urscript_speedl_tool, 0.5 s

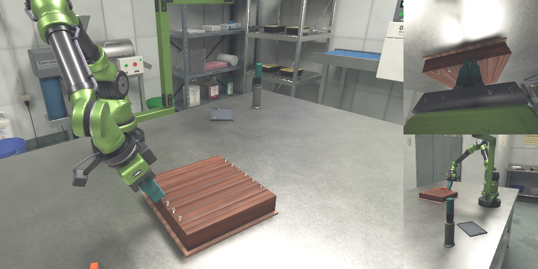R -104 363 505, 37 89 28, -51 -6 86, 6. Camera 432, -1 41 91, 100 2 0

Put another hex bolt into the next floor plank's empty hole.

speedl(in_tool([0.004, -0.001, 0.008, 0.00, 0.00, 0.00]), a=5)
rq_move(198)
